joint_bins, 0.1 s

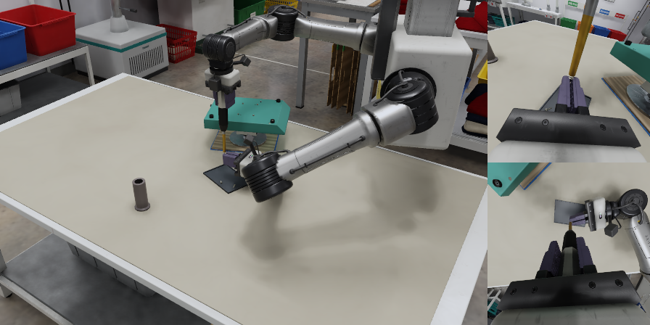R joints 96 11 -92 81 96 -96 2, 545 4 281, -5 -9 -99, -92 38 1, 28. L joints 66 23 -116 103 -36 -76 -63, 537 20 84, 95 -29 -6, -30 -96 0, 3. Torso joints 314. Base. Camera 228 1299 899, 17 -83 -53, -98 -19 -1

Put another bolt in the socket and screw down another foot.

128 128 128 128 128 128 128 0 128 128 128 128 129 128 128 15 128 128 128 128
